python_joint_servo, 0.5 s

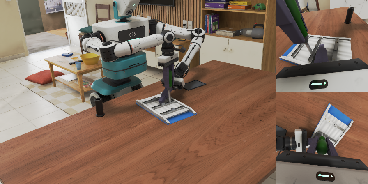R joints 92 17 -83 84 -90 98 -125, 486 -44 127, 1 0 -100, 21 -98 0, 35. L joints 80 35 -112 104 118 -4 134, 450 -75 29, 19 -87 -46, -98 -21 -1, 0. Torso joints 269. Base. Camera 1553 -1097 722, -73 57 -39, 64 77 -7
right.servo_j([1.600, 0.289, -1.447, 1.464, -1.563, 1.702, -2.180])
right.gripper.move(0.035)
left.servo_j([1.389, 0.610, -1.954, 1.814, 2.051, -0.073, 2.346])
left.gripper.move(0.000)
torso.move(0.269)
base.move(0.000, 0.000, 0.000)

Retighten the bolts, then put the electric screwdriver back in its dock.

right.servo_j([1.594, 0.290, -1.450, 1.462, -1.564, 1.697, -2.182])
right.gripper.move(0.000)
left.servo_j([1.392, 0.605, -1.964, 1.808, 2.053, -0.077, 2.350])
